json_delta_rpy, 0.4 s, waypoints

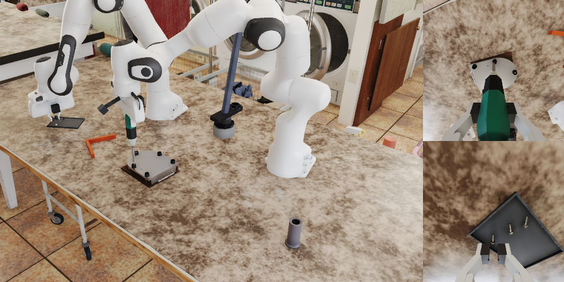R 460 -640 37, 0 0 -100, -99 17 0, 11. L 488 -47 240, 0 0 -100, -32 -95 0, 33. Camera 1308 1005 924, -67 -55 -51, -64 77 2

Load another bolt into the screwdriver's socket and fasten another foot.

{"right": {"position": {"x": 0.5, "y": -0.6, "z": -19.3}, "rotation": {"roll": 0.0, "pitch": 0.0, "yaw": 0.5}, "grip": 0.11}, "left": {"position": {"x": 0.0, "y": 0.0, "z": 1.1}, "rotation": {"roll": 0.0, "pitch": 0.1, "yaw": -0.1}, "grip": 0.00}}
